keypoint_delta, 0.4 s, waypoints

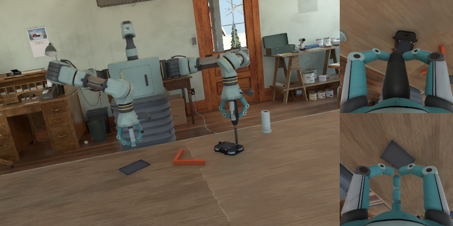R -217 386 1083, -1 100 0, -70 -1 -71, 12, tips 0 -14 133, 12 7 133, -12 7 133. L 224 350 1127, 1 100 1, -29 1 -96, 30, tips 0 23 132, 20 -12 132, -20 -11 132. Base. Camera 1247, -4 24 97, 99 15 0

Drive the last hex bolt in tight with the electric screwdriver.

R500500500503500504496500497t500500500i499500500m500500500 L499520500505500514496500486t500493495i487506492m513506492 B500500500
